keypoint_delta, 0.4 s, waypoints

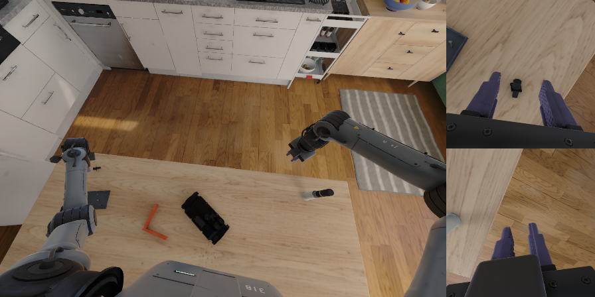R 336 687 237, 0 100 0, -50 0 87, 24. L -745 787 221, -47 87 -18, -36 0 93, 56. Base. Head 10 68. Camera 864, 0 93 38, 100 0 0

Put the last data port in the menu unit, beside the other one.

R500500500 L487548493500500500500501500 B500500500 E501500
